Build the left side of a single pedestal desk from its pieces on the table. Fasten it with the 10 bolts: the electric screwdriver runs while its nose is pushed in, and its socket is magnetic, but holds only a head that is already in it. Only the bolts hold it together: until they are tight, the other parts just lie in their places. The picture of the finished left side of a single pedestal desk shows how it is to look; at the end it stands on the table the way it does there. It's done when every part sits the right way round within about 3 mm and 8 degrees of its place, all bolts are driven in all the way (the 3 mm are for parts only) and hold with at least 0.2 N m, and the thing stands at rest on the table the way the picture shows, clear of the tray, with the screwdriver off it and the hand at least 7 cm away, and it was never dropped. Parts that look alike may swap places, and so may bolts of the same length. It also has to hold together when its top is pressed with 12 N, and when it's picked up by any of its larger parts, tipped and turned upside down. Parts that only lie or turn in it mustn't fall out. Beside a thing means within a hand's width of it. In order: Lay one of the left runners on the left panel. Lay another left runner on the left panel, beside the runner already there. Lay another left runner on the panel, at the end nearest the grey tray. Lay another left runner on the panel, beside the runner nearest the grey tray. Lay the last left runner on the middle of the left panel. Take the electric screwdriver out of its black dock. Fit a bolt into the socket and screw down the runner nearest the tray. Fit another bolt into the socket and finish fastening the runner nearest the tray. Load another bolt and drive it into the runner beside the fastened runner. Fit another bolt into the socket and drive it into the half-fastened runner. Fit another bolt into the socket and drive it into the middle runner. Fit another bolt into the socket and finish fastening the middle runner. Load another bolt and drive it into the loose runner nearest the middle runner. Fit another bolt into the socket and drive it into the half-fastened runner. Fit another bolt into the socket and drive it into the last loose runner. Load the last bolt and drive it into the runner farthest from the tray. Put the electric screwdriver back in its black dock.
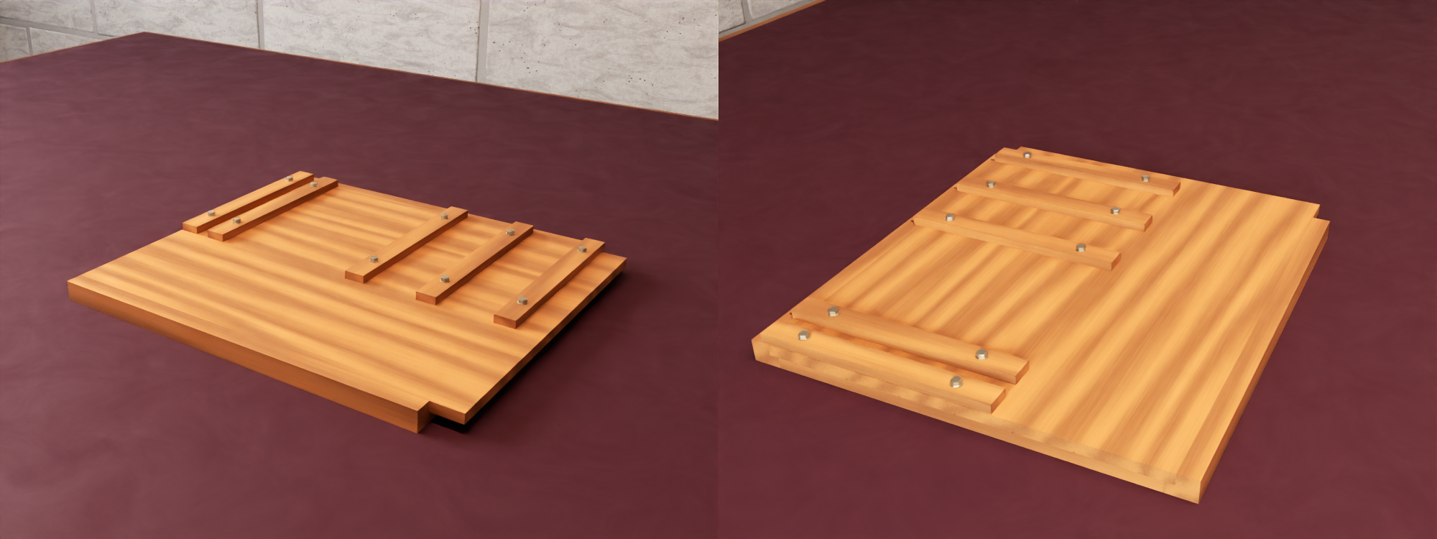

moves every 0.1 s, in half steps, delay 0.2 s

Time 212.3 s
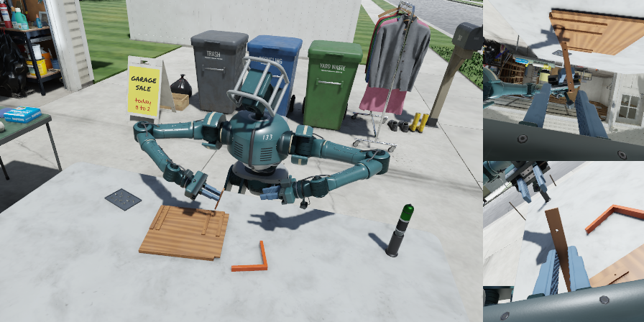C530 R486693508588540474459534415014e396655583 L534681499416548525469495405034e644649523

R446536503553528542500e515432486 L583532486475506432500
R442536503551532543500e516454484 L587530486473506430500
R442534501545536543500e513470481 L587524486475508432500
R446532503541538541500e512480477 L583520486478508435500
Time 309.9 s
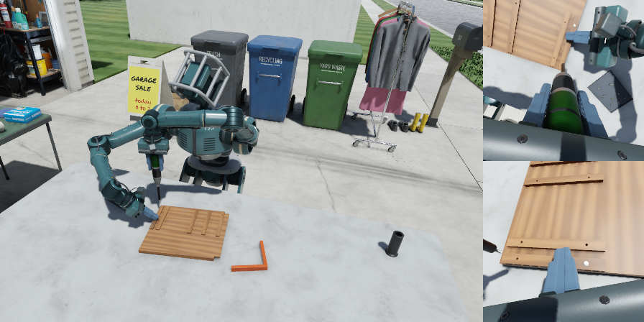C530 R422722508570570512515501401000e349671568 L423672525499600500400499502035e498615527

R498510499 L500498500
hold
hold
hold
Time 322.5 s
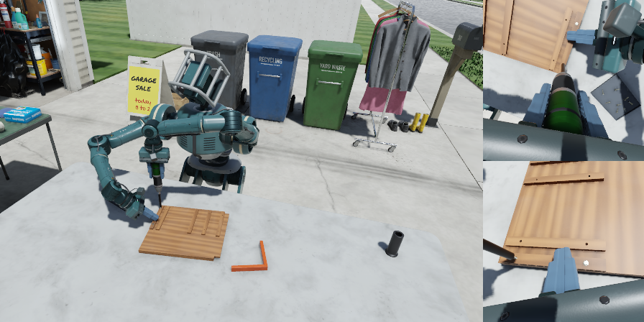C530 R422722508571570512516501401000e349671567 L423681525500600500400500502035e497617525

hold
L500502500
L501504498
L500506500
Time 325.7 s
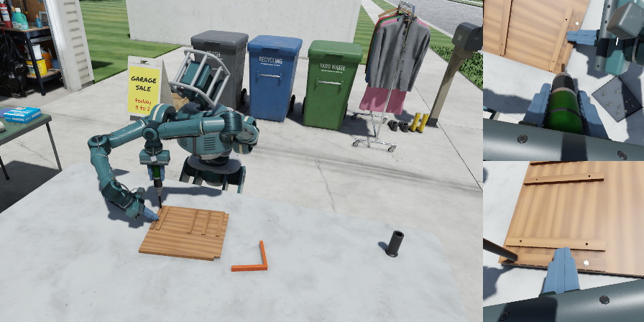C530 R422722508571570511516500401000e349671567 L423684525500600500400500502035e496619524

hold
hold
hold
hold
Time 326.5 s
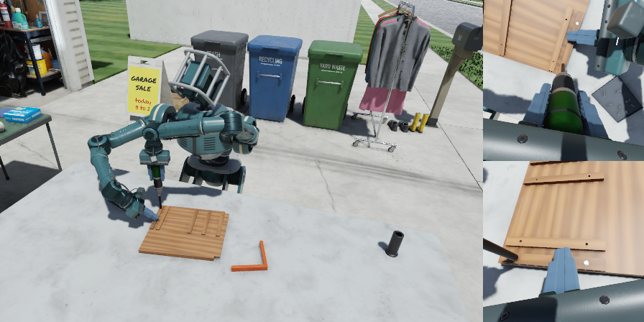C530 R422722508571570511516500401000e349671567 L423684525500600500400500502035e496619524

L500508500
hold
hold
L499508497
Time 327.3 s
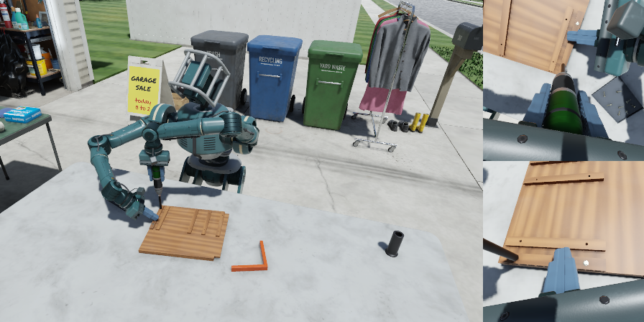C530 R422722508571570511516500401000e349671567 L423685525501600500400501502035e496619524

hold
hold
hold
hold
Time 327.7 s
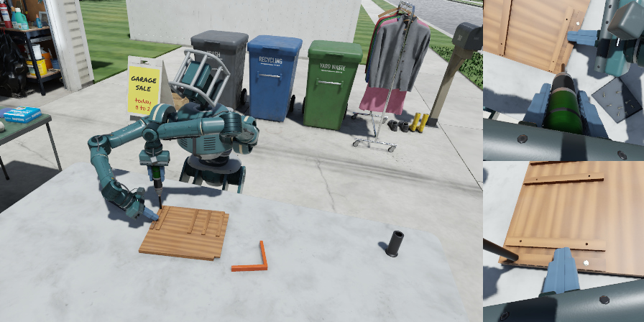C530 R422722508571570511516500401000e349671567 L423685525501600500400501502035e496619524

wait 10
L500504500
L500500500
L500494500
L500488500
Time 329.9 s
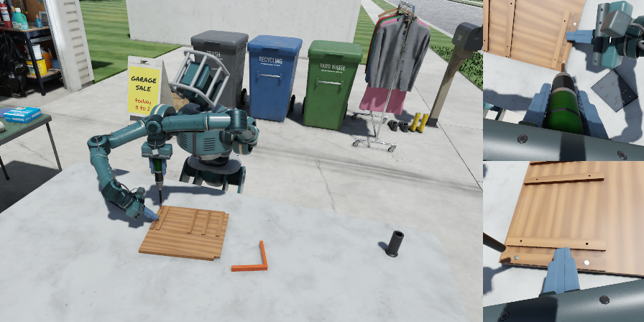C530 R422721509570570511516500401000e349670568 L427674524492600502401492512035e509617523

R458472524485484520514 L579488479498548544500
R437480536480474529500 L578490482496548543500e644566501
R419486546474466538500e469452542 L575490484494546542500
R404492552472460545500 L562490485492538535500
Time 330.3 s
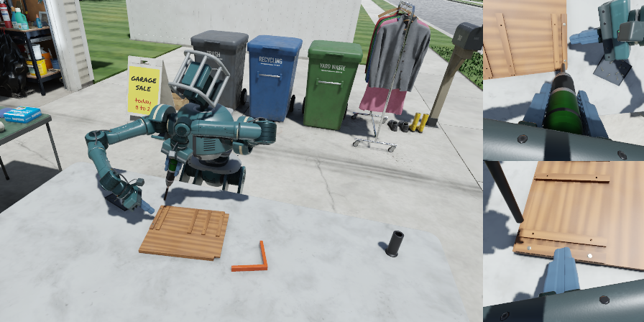C530 R415714512561579510525493403003e344663573 L443671519465593508417465543035e540629520

R400496552472458550500 L546494488493528527500
R400502552477456549500 L528498493494516517500
R405506550483458545500 L512496496497508508500
R419514546489466538500 L504496499499504502500
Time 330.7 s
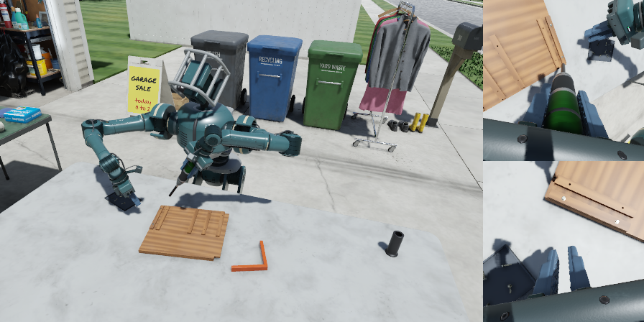C530 R395712523529596505555488417014e337655584 L455670516447583515441451564035e557639523

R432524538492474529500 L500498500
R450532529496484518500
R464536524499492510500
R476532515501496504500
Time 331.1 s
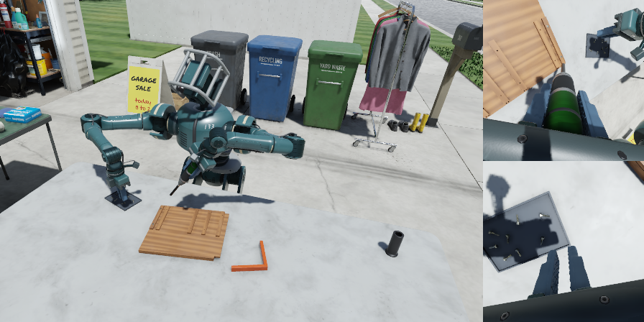C530 R379716532503600500574498433014e334655594 L456670516446582516444450566035e558640524

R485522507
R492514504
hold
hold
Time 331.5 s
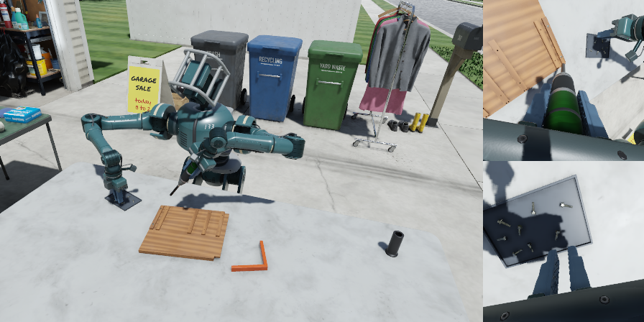C530 R374721535501600501576500435014e333657597 L456670516446582516443450566035e558639524

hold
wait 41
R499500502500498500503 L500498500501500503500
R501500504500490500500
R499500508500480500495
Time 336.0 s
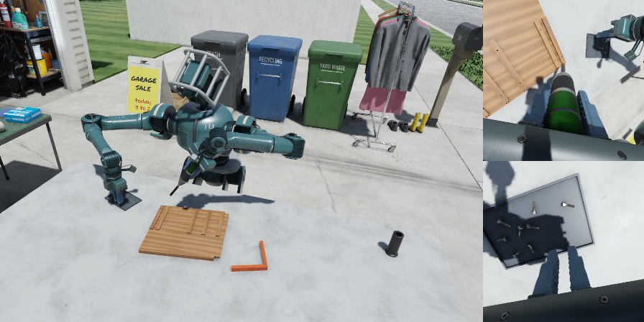C530 R374722535501600501576500435014e333657597 L456670516446582516443450566035e558640524

R500498513500466500500 L498498499
R500498519500452500500
R500500523499440502500 L501498498
R502500526499436502500
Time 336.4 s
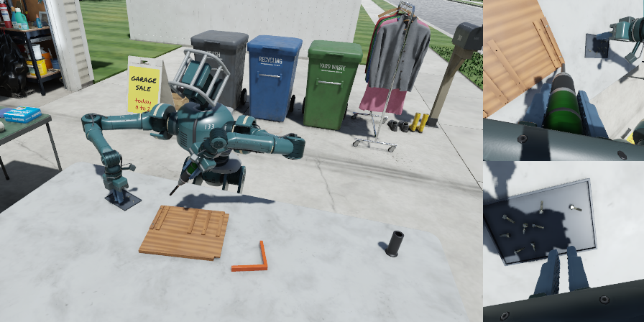C530 R374722537501600501587500451012e332657599 L456670516445582516444449565035e558640524

R502498524500444500500
R502498518500456500500 L500498500
R501500511500470500500
R500500506500484500500
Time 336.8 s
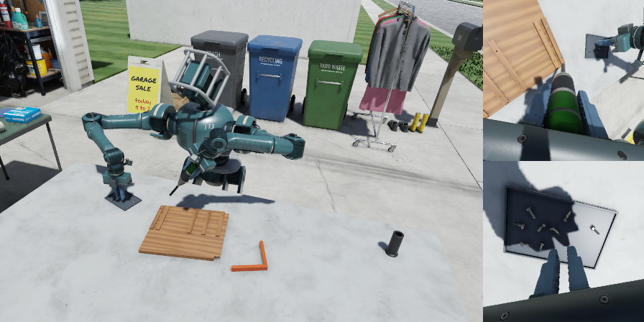C530 R374721542500600500600500492012e331658603 L456670516445582516444449565035e558640524

hold
R500500500500498500500
hold
hold
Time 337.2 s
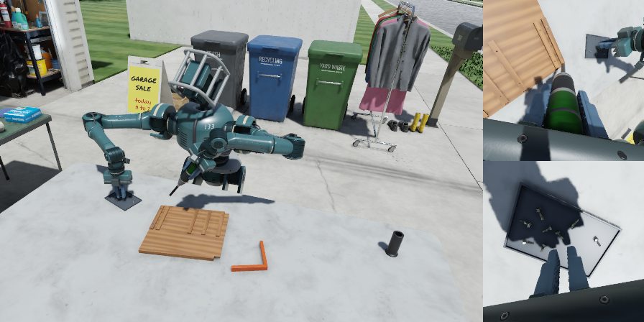C530 R374721543500600500600500503012e331658604 L456670516445582516444449565035e558640524

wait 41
R501504504
R500508506500502500500
R499510508
R499510508
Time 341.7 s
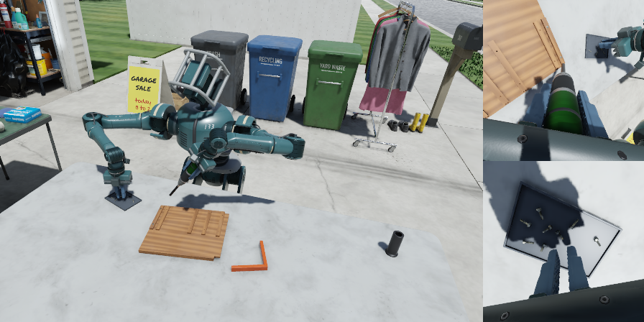C530 R374722543500600500600500502012e331658604 L456670516445582516444449565035e558640524

R499508508
R500508506
R500510506
R501510504
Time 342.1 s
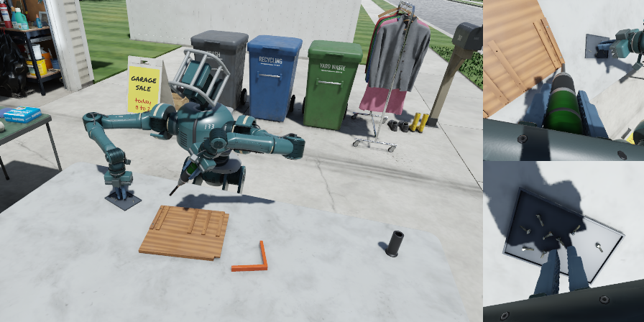C530 R374724545500600500600500502012e331659605 L456670516445582516444449565035e558640524

R501508503
R500508500
R500508500
R500506500
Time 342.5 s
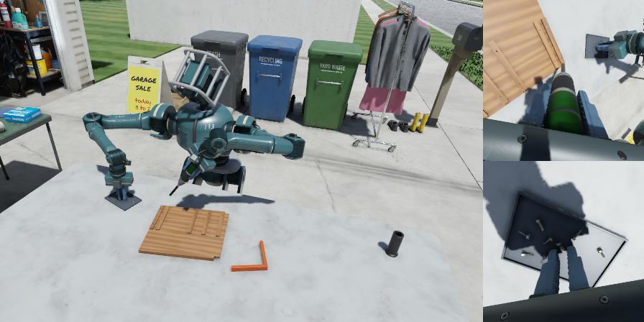C530 R374726545500600500600500502012e331659605 L456670516445582516444449565035e558640524

R500504500
R500504500
R499504502
R500504500
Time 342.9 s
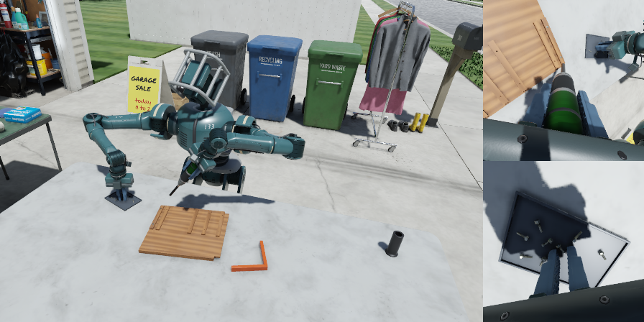C530 R374727545500600500600500502012e331660605 L456670516445582516444449565035e558640524

R500504500
R500500500
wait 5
R500500500500500500488
hold
hold
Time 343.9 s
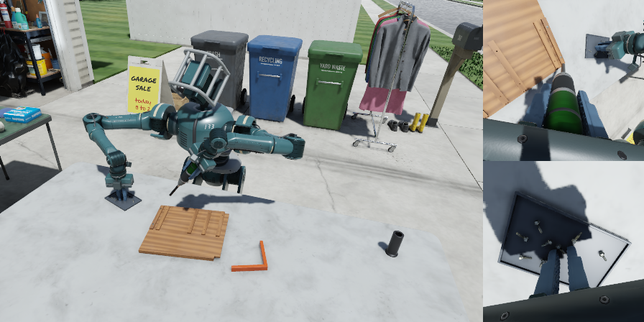C530 R374728545500600500600500502012e331660605 L456670516445582516444449565035e558640524

hold
hold
hold
hold
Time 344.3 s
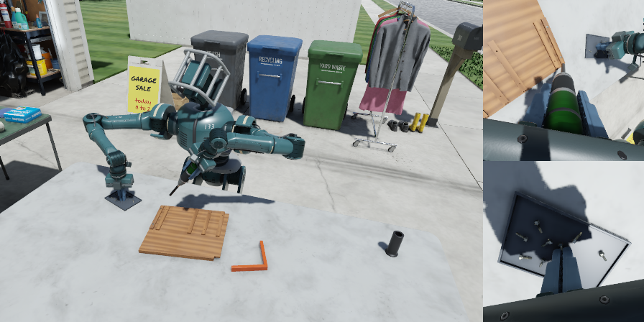C530 R374728545500600500600500502001e331660605 L456670516445582516444449565035e558640524

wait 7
R500498500
R500494500
R503486499501502498500
R507476498501506498500
R512472496499512496500
R524470491499524489500
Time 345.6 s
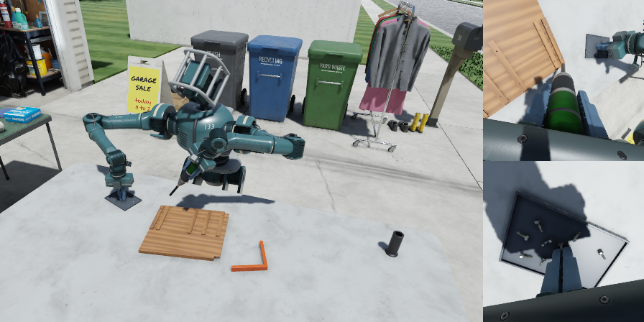C530 R374725545500600500600500501001e331659605 L456670516445582516444449565035e558640524

R536472487500538483500
R548478483500550477500
R558484480501560473500
R563486477504564470500
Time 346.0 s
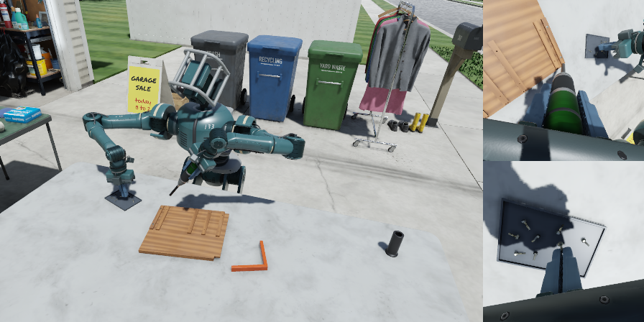C530 R380719543509600499597491479001e331658604 L456670516445582516444449565035e558640524

R565486476507566468500
R566484474512568466500e504498482
R564484473514564467500
R561486476515560467500
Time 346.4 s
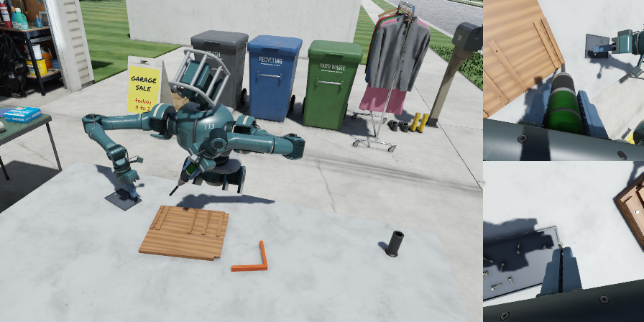C530 R394716538529595493573474437001e332659600 L456670516445582516444449565035e558640523

R558488480518558466500
R558484478523558464500
R562484475526558462500
R562484475527556463500
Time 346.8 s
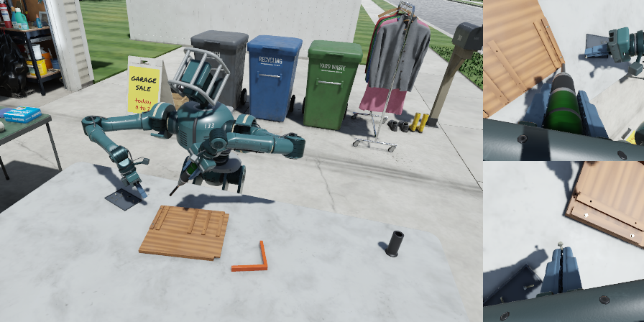C530 R407713533548587488530471409001e333661596 L456670516445582516444449565035e558639523

R561486476529552465500e508504477
R560486480526542469500 Le498504499
R556490483521532476500e510504472
R547494486514522484500
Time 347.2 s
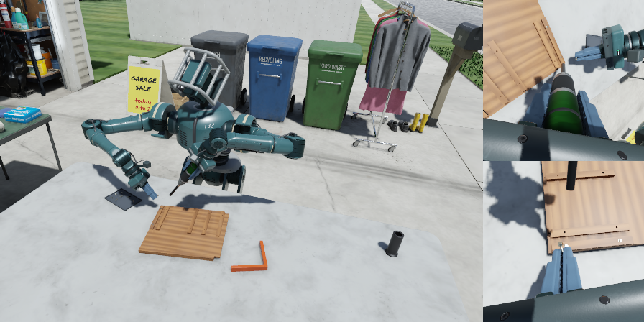C530 R420710528563575483486489402001e335663591 L456670516445582516444449566035e558639523

R536494487508512490500
R523500493504506495500
R512500496
hold
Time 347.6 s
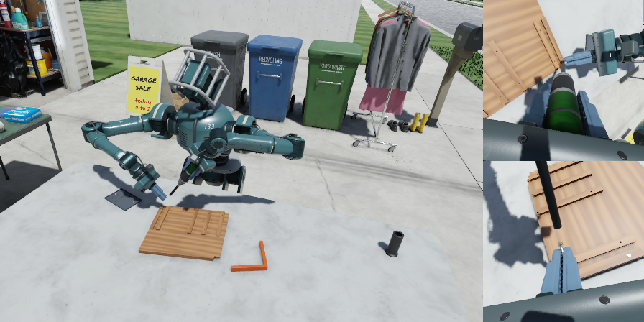C530 R430709525569570481472501404001e337663586 L456670516445582516444449565035e558640523

hold
hold
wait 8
R503496499
R504494499
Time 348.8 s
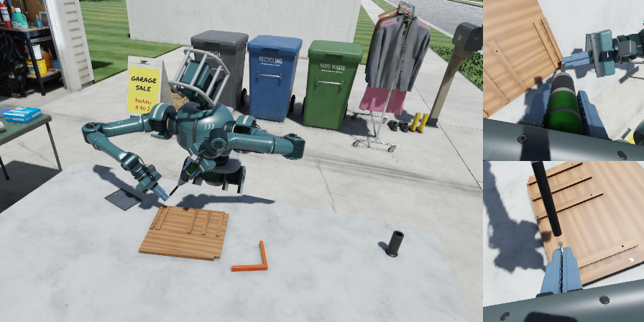C530 R431709525569570480472501404001e337663585 L456670516445582516444449565035e558640523

R507492498
R505490498
R505490498
R503492499
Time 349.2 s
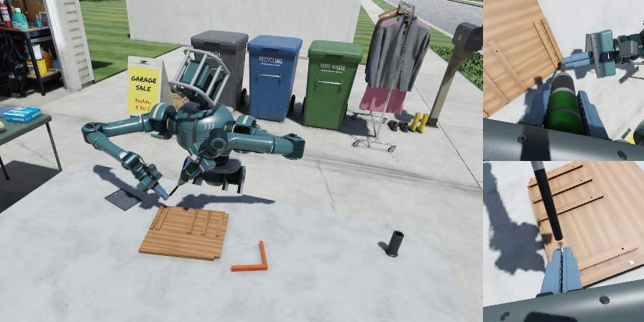C530 R432707525569570480472501404001e337662584 L456670516445582516444449565035e558640523

R502496501
R502496501 L500498500500498500500
R503496499 L500498500504492499500
R503496499 L500498500511482498500
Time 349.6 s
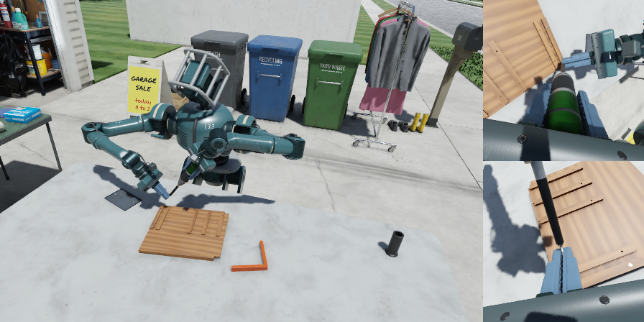C530 R432706524569570480471501404001e338662584 L456670516445582516443449565035e558640523

R503496499 L500500500523464493500
L500502500535448491500
L500502500542440489500
L500502500542438489500e503482510
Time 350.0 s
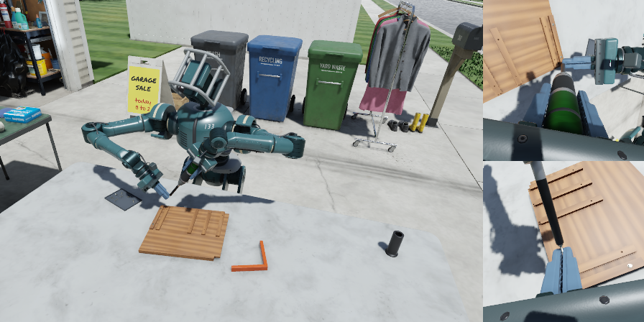C530 R432706524569570480472501404001e338662583 L456670516445582516428444541035e558639524

L499500502542438489500
L501498503542438489500
L502498501542438489500
L502500501542440489500
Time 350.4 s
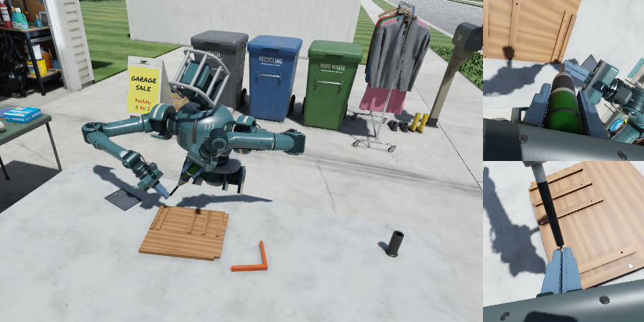C530 R432706524569570480472501404001e338662583 L457670516445582516416447487035e559635526

R500498500 L502500501537446490500e502484507
L501500503530456491500
L501500503516474495500
hold
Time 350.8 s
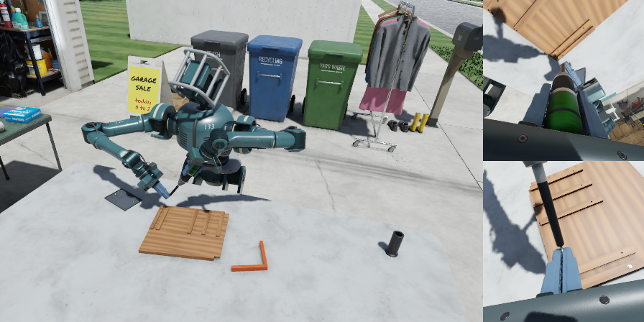C530 R432705524569570480472501404001e338662583 L457671516445582516427462442035e559632527

hold
hold
L500500500500500500500
hold
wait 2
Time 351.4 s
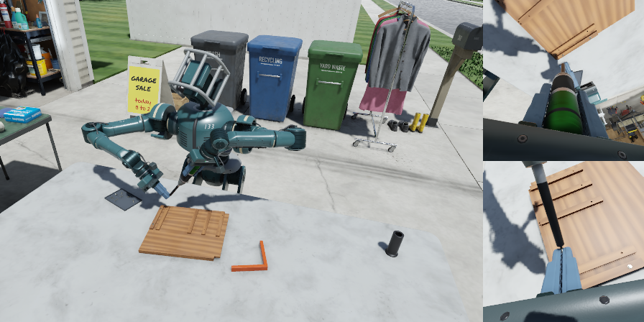C530 R432705524569570480472501404001e338662583 L457671516445582516430464439035e559632527

hold
hold
L500498500
hold
hold
R502500501500500500514
R502500501500500500511
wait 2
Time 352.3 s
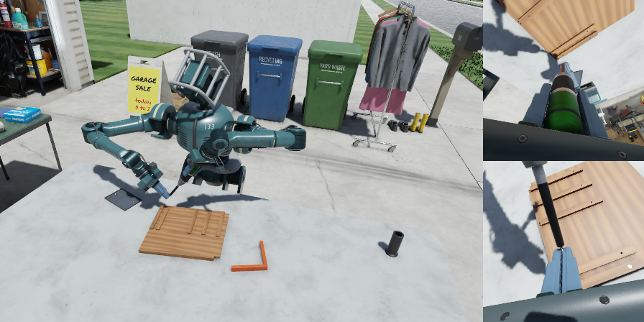C530 R433705524569570480472501404006e338662583 L457671516445582516429465439035e559632527

hold
L503494499
L503488497500502500500
R496498501 L500484494497504497500
R493494502 L491484489492510493500
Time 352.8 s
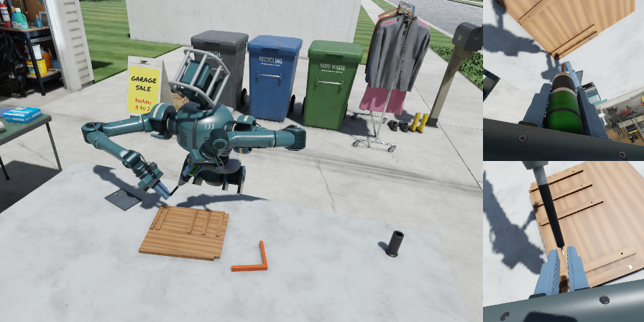C530 R433705524569570480472501404012e338662583 L457670516445582516429465439035e559632527

R489494501 L475486481486518487500
R486496497 L458488473480524478500
R486510487 L438494466476534471500e383452472
R491524478500500500488 L424498463474540466500
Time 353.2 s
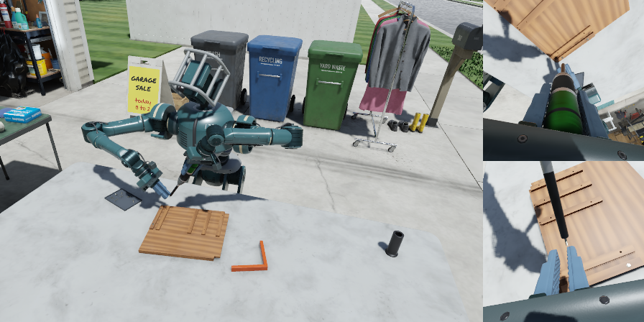C530 R431704524569570480472501404012e337661585 L454668513454587515421467449035e548627523

R498542470 L417506463474544464500
R500554468e515518475 L419510464476544464500
R503556472499500502500 L431514468481538468500
R503550480 L446514473487530476500
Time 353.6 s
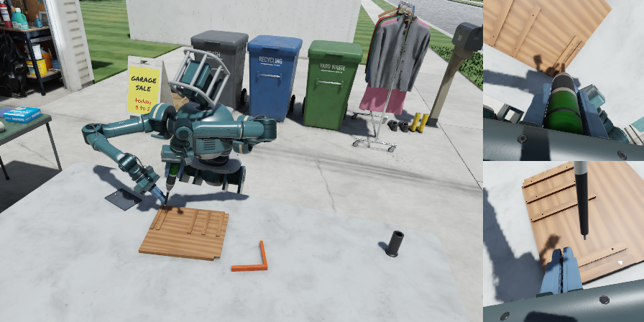C530 R430711519569570480472501404000e339665581 L438668505482598507403483481035e516620520

R503538491 L465514479491520484500
R501528496500500500500 L479512487495512490500
R501516498 L489506494
R500510500
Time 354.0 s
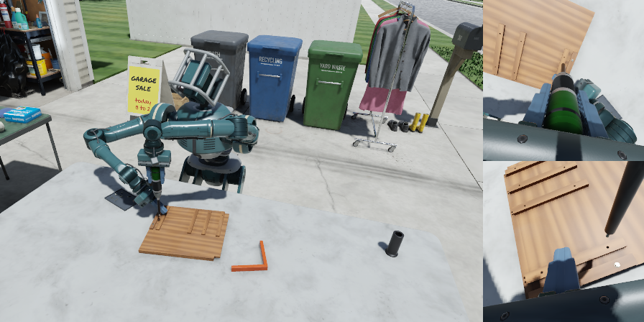C530 R430720515568570480472501404000e341669579 L428671500499600501400499501035e499621521

R500508500
R500510500
hold
hold
